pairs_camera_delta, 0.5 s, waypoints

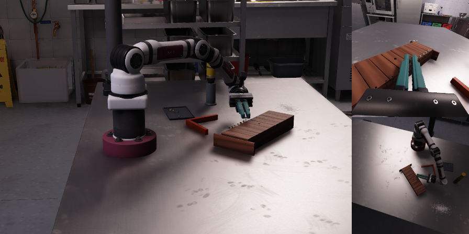R 235 -7 1842, 3 45 -89, -100 2 -3, 6. Camera 621, -1 -95 -30

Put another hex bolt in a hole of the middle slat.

position x=+0 y=+3 z=+2 rotation rx=+0.1 ry=+0.0 rz=+0.0 grip=-6
